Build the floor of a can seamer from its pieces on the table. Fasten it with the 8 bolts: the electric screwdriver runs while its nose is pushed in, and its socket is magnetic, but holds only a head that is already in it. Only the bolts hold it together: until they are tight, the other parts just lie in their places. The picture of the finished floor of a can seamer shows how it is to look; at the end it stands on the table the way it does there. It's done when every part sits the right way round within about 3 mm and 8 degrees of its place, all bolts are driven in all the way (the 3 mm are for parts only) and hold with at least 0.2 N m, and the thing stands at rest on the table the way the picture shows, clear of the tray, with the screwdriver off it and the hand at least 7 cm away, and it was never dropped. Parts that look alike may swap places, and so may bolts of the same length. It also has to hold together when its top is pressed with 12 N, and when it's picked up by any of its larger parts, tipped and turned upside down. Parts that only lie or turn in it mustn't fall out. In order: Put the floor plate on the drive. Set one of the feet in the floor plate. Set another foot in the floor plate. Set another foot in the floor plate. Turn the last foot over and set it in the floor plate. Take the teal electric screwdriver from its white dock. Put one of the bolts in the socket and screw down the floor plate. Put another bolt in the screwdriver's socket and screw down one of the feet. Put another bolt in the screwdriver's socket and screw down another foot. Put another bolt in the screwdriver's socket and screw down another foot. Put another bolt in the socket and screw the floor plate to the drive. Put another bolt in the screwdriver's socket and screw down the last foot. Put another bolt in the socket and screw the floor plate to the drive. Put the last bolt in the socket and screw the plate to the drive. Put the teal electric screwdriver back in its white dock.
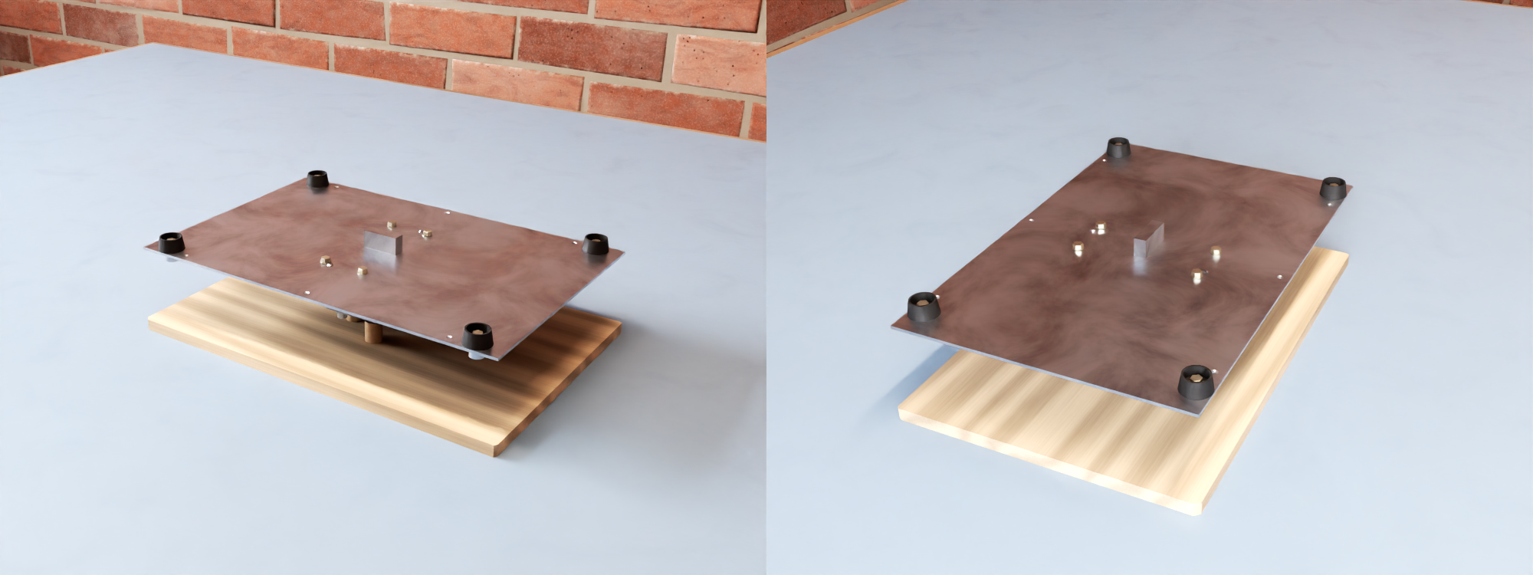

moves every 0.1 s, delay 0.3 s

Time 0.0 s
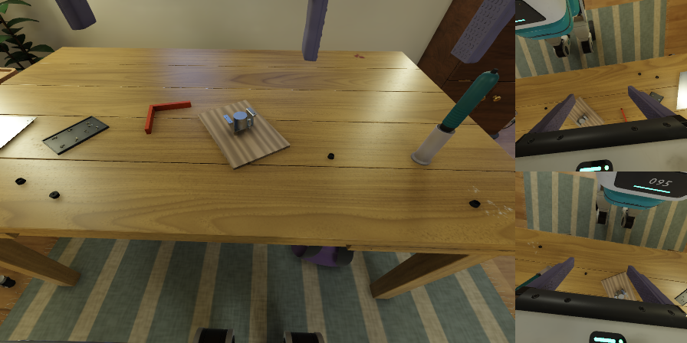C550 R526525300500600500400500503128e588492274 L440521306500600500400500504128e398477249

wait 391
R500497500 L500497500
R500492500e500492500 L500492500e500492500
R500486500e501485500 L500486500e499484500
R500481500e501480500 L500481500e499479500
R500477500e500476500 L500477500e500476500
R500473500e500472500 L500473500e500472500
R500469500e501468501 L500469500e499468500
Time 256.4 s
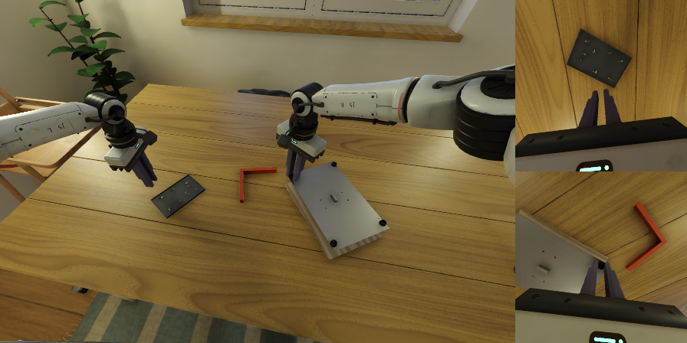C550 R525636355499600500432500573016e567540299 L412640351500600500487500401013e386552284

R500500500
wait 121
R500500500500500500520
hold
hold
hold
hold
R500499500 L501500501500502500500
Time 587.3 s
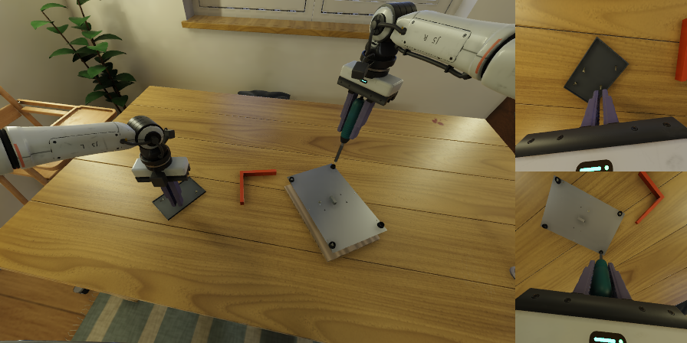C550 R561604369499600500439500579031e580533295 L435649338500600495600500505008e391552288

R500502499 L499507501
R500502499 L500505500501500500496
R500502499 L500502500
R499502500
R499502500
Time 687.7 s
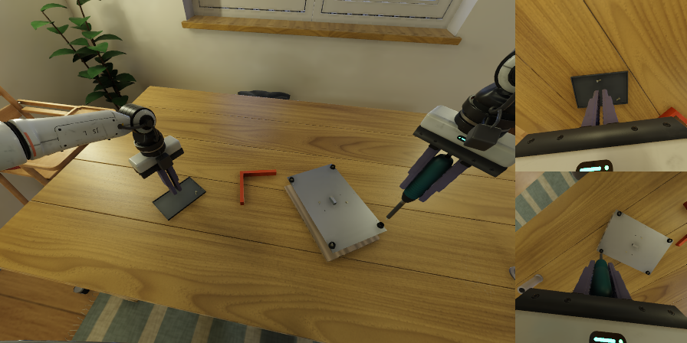C550 R582601316499600500438500579031e627530254 L431647349506600495565500576007e394553290

hold
hold
hold
hold
hold
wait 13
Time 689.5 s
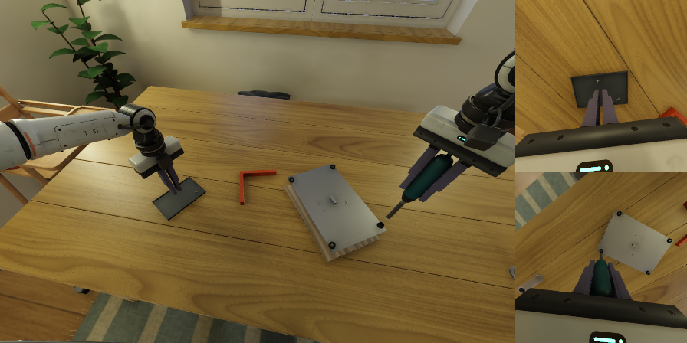C550 R582601316499600500438500579031e627530254 L431647349506600495565500576007e394553290

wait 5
R500500500 L500500499500501500509
R498507498 L500500499500505500500
R496514497 L499501500500510500500
R497514497 L499501500500514500500
R499509499 L499501500500517500500
R500504499 L499501500501518500500
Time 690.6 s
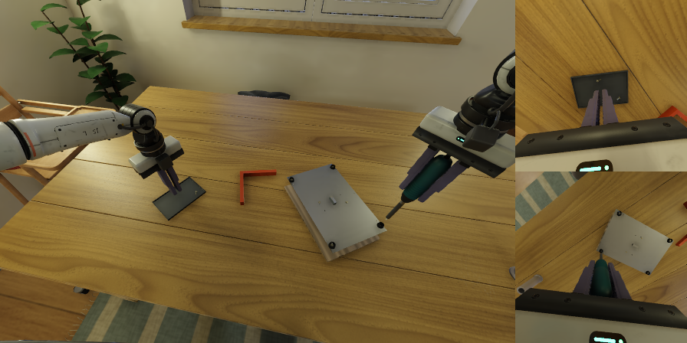C550 R582602315499600500438499579031e627531254 L431647348506600495568500573007e394553290

R499502500 L499501500501519500500
R499502500 L499501501501519501500
R500503500 L499501501500519501500
R500503500 L499501501500518500500
R500502500 L498502501501518500500
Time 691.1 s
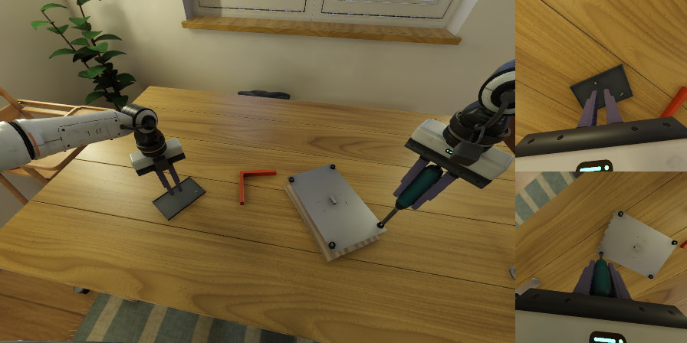C550 R581607315499600500438499579031e627532255 L431647348504600494589500545016e395553291

R499501500 L498502500501519500500
R499501500 L499501500500519500500
L499501501500519500500
L499501502501519500500
L499501501501518500500
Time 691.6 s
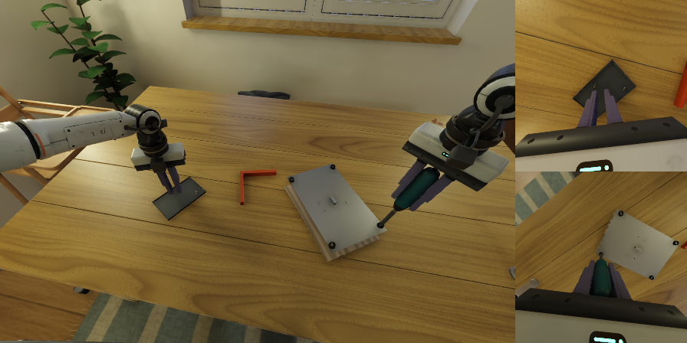C550 R581609315499600500439499579031e627533255 L430648349501600494599500511016e397554292

L499500501501518500500
L499501501501519500500
L499501501500519500500
L499501501500518500500
L499501501501518500500
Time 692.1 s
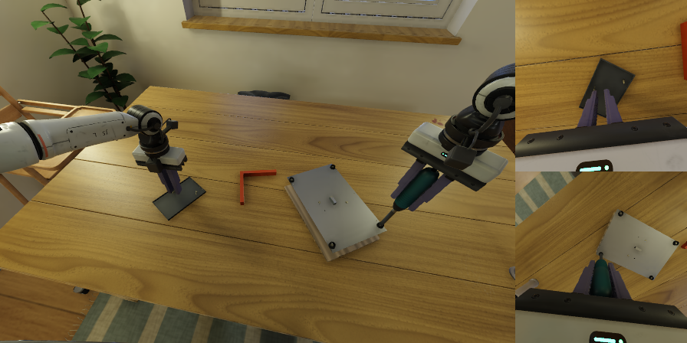C550 R581609315499600500438500579031e627533255 L430649349499600495598500479016e397554292

L499501501501519499500
L499501501500519499500
L499501501500518500500
L499502501501518500500
L499501501501519500500
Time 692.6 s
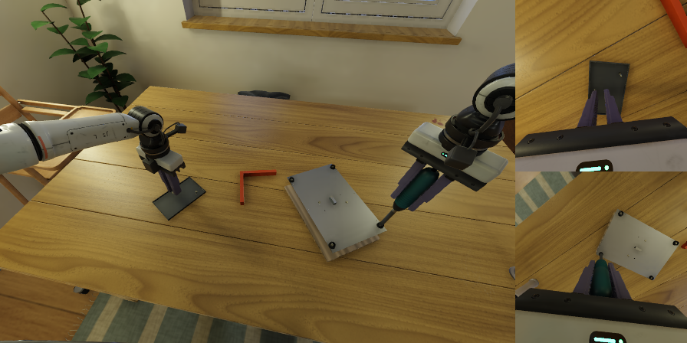C550 R581609315499600500438499579031e627533255 L429649350498600497582500443016e396554291

L499501501500519500500
L500501501500519499500
L500501501500519499500e499497500
L499500501500518499500
L499500501500518500500
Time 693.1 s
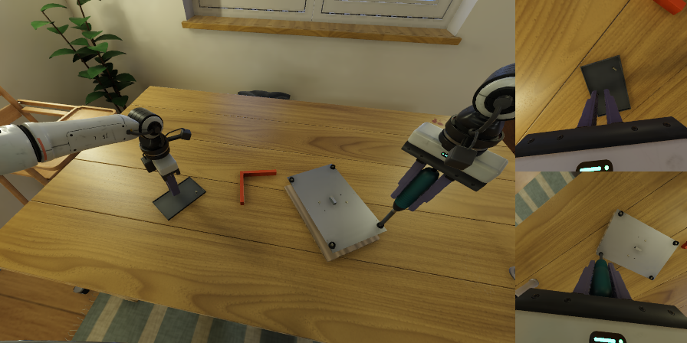C550 R581609315499600500438499579031e627533255 L428650350497600498560501420016e396554291

L499501500500519500500
L499501500500519499500
L499501500500518499500
L499502500500518499500
L499502501500519500500
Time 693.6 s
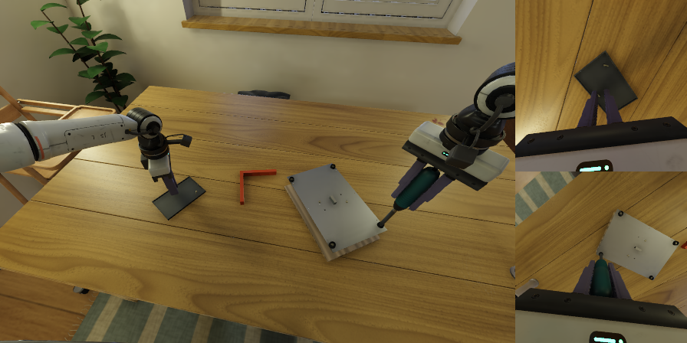C550 R581609315499600500438499579031e627532255 L428650350497600499524500403016e395553291

L499501501500519500500
L500501501500519499500
L499502501500518499500
L499502501500518499500
L500502501500518500500
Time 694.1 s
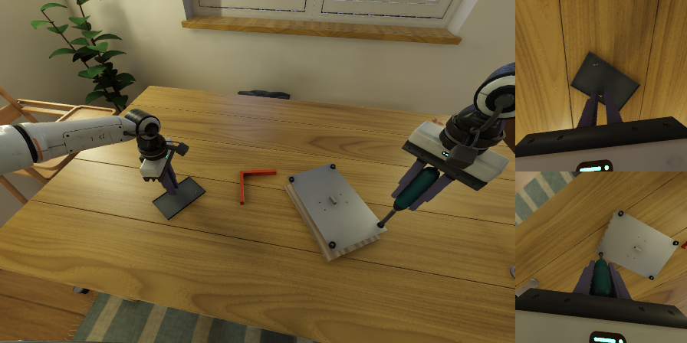C550 R581609315499600500438500579031e627532255 L427651351498600500492500400016e395554291

L500502501500517500500
L500504501500515500500
L500506501500509499500
L500507500
hold
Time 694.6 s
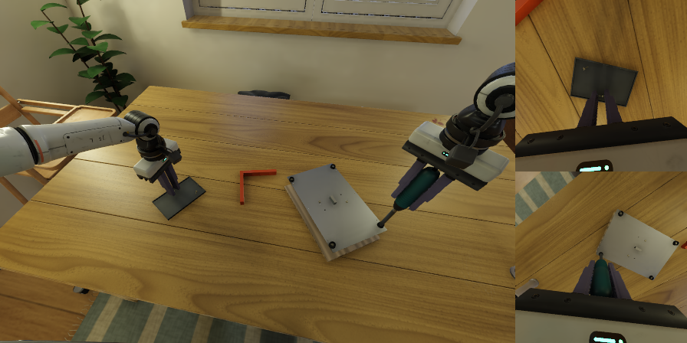C550 R581609315499600500438499579031e627532255 L427652351499600500456500410016e395555290

L500501500
L500500500500499501493
hold
L500500500500500500500
hold
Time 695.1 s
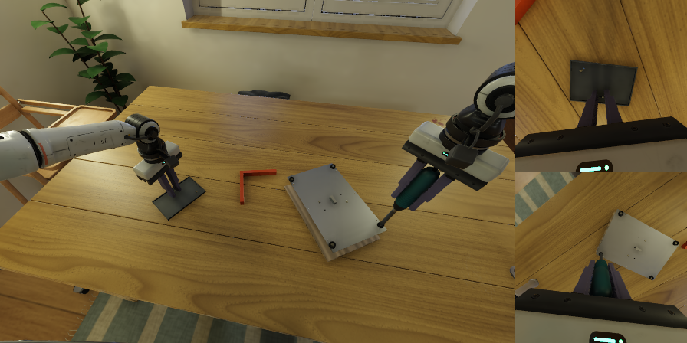C550 R581609315499600500438499579031e627532255 L427654351500600500452500412016e396556290

hold
L500500500500500500497
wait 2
L500499500
L500495499
L501491497
L503494493
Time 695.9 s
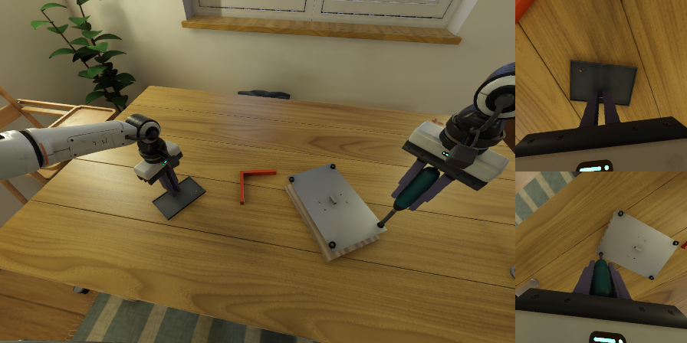C550 R581609315499600500438499579031e627532255 L427654351500600500452500412011e396556291

L504500489
L502506492
L501508497500500500505
L501506499
hold
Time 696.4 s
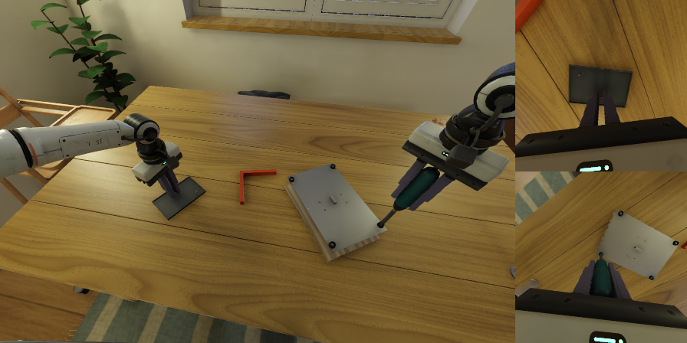C550 R581609315499600500438499579031e627532255 L428652348500600500452500412011e393554289

hold
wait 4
L500499500
L500495500
L500491500500501500492
L500492501500507500500
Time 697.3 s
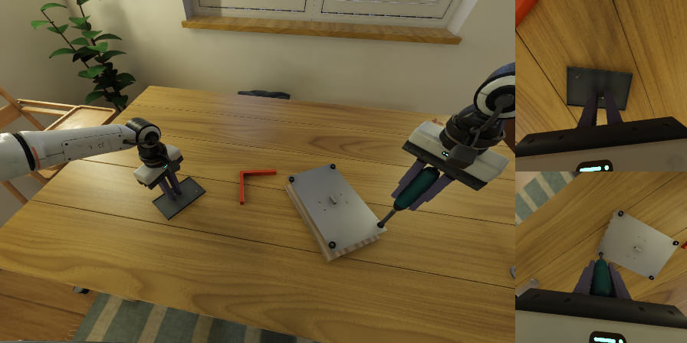C550 R581609315499600500438499579031e627532255 L428654348500600500452500412016e393555289

L500494502500514501500
L500496503501518501500
L501497503501519501500
L500498503501519501500e502495502
L500498504501519501500
